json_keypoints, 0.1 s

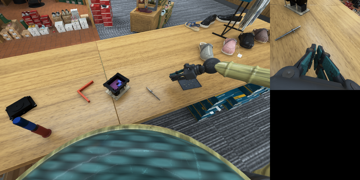R 671 -235 76, 23 69 -69, 95 -31 1, 6. Base. Camera 123 4 656, 59 3 -81, 6 -100 0
{"arm": {"points": [643.9, -317.5, 158.2, 659.1, -230.6, 75.8, 683.9, -238.6, 76.0]}, "base": [0.0, 0.0, 0.000]}

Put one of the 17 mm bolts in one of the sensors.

{"arm": {"points": [639.8, -255.5, 184.6, 652.3, -180.5, 91.0, 674.8, -187.6, 91.3]}}
